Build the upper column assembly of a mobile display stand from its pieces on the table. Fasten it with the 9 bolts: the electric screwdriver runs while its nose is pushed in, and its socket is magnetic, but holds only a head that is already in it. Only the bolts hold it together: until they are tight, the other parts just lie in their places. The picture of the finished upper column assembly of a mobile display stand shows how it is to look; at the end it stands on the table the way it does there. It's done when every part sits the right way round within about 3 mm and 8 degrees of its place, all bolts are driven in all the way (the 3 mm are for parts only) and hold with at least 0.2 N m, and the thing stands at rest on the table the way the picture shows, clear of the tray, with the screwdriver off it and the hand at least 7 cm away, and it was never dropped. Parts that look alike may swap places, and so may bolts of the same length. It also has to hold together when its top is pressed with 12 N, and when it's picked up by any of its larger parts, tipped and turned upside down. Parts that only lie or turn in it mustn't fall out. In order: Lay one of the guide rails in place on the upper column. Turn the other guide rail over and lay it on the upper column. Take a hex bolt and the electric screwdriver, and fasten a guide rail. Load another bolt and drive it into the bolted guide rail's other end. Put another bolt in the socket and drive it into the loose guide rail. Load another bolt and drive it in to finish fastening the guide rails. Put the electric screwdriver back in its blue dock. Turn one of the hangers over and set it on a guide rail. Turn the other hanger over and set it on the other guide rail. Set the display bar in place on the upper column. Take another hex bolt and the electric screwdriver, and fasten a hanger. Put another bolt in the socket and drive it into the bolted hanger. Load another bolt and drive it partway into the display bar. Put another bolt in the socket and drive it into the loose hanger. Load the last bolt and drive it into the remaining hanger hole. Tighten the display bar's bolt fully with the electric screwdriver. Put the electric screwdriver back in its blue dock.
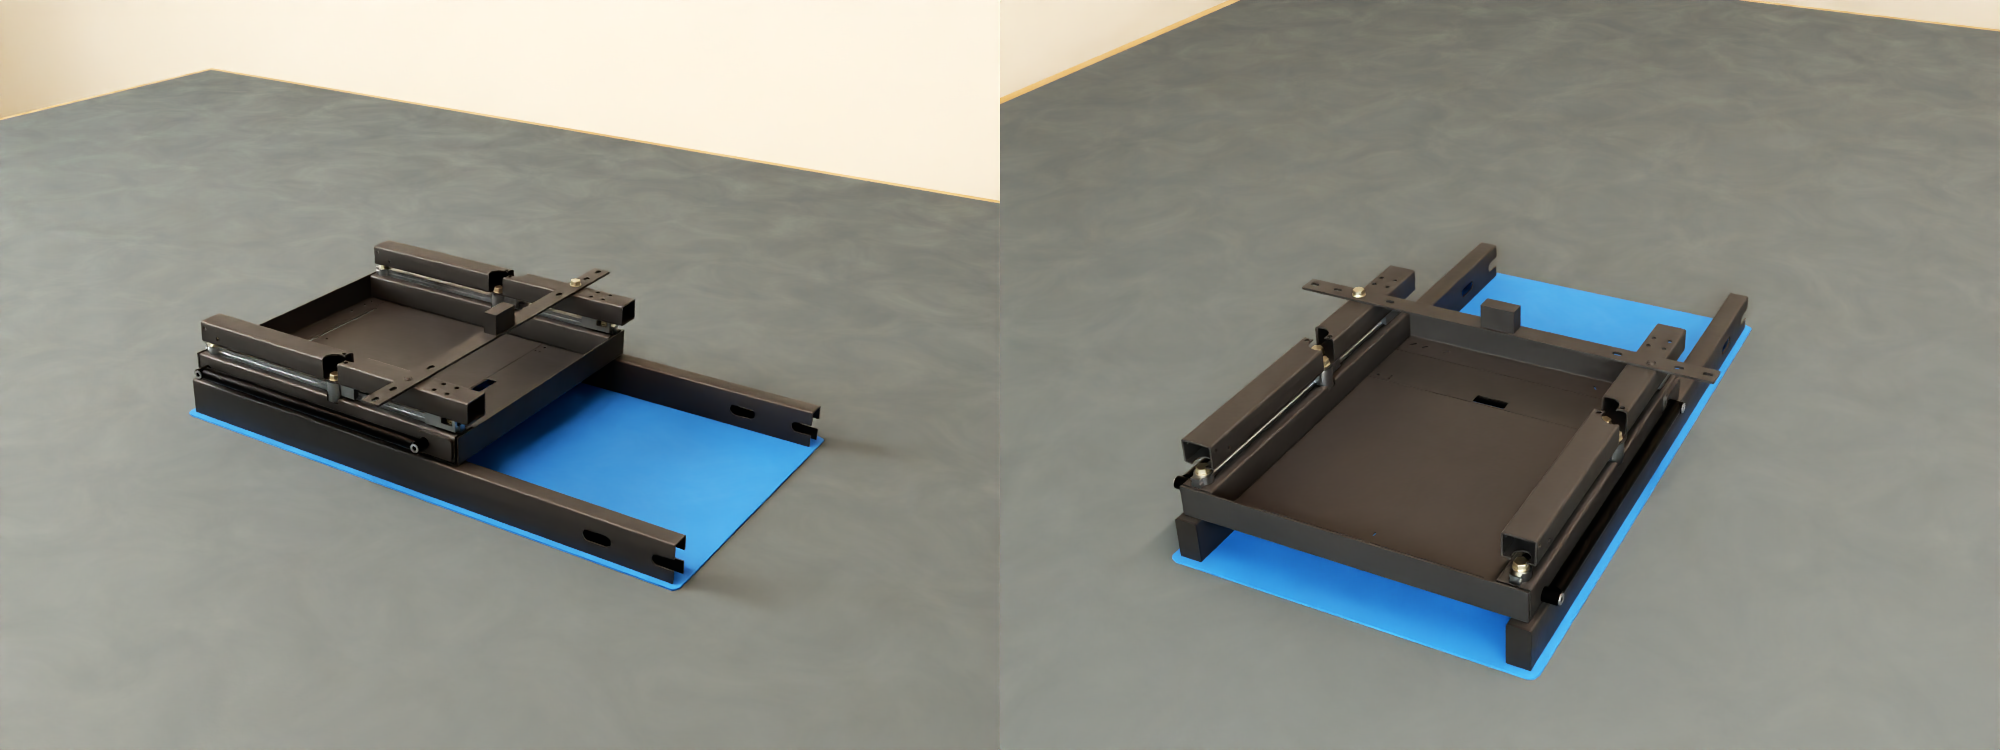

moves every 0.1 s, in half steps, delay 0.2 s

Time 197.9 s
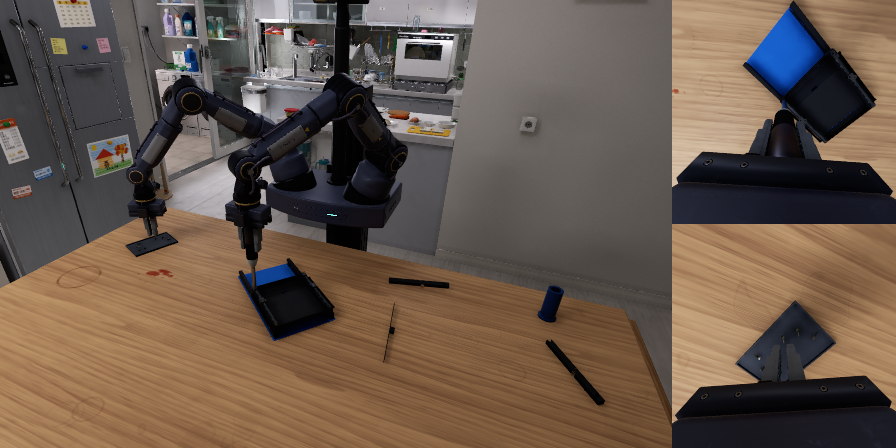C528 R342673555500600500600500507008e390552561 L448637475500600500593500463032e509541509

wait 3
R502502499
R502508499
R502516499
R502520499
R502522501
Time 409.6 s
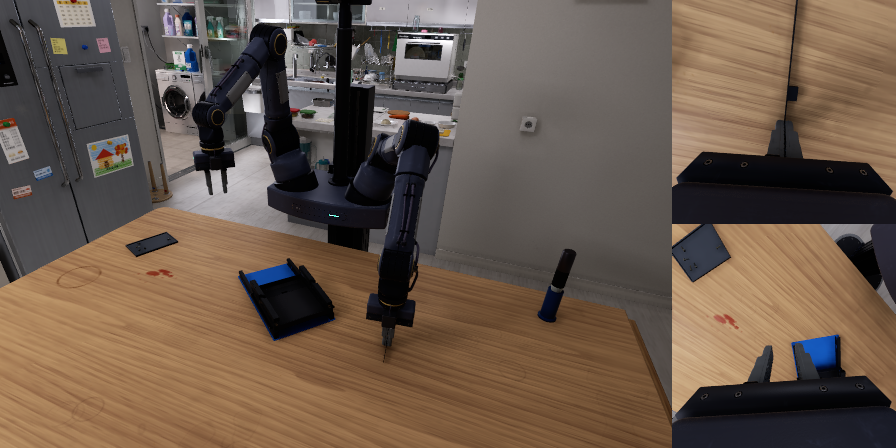C528 R414618525500600500592500540031e451513577 L539679433500600501597500477000e553563485

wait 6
R502498501499498498507 L501496502
R513498494496492493500 L502486501
R524500483489482484500 L502470499
R543498467482470474500 L499448498
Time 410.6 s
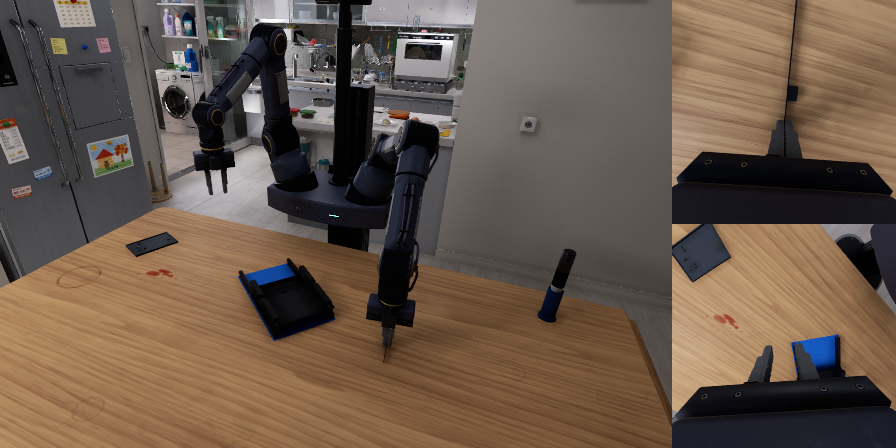C528 R415618525500600500592500540031e451513577 L539679433500600501597500477000e553563485

R560496454475458463500 L498432501498502501500
R572496447468452459500e451510489 L494426508499510502500
R578496443463450456500 L488430518500522506500
R583494440457448458500 L475440530501542510500
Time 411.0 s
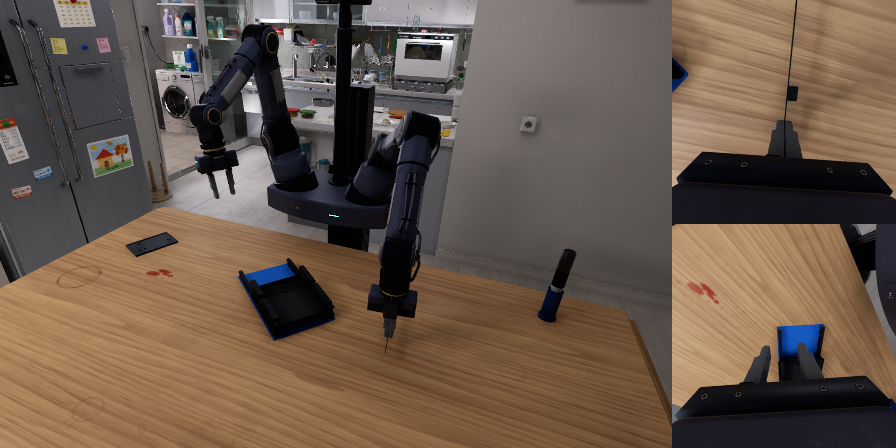C528 R425618517522597489578489562038e440514578 L539668433500600500597500475000e555554489

R580490443456452460500 L466454543500558515500
R577490449459460466500 L458460551500572516500
R573492457465470472500 L455464554499578519500
R569496464478480481500e499514465 L455466554498580521500
